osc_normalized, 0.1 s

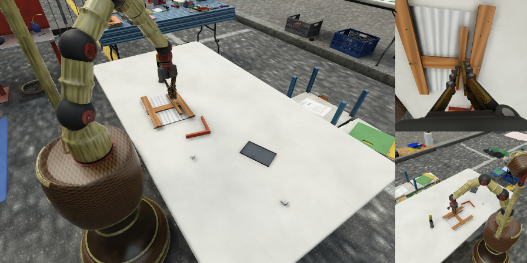R 527 267 71, 2 -15 -99, 100 3 1, 6. Base. Camera 77 -775 814, 38 63 -68, 86 -52 -1

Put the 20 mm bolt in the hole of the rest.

[-0.002, 0.000, -0.007, 0.000, 0.000, 0.000, 1.00, 0.000, 0.000, 0.000]
